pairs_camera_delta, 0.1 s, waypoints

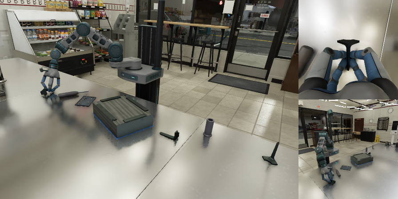R -744 -74 1455, -20 98 7, -39 -14 91, 15, tips 0 -18 156, 18 0 156, 0 16 155, -16 0 155. Base. Camera 1358, 5 -91 -41

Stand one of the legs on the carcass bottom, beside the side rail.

position x=+1 y=-6 z=-5 rotation rx=+4.2 ry=-5.5 rz=-3.4 grip=-14 thumb thumb_x=+0 thumb_y=+12 thumb_z=-6 index index_x=-17 index_y=+0 index_z=-9 middle middle_x=+0 middle_y=-17 middle_z=-9 ring ring_x=+16 ring_y=+0 ring_z=-9 | base forward=+0 left=+0 turn_left=+0.0
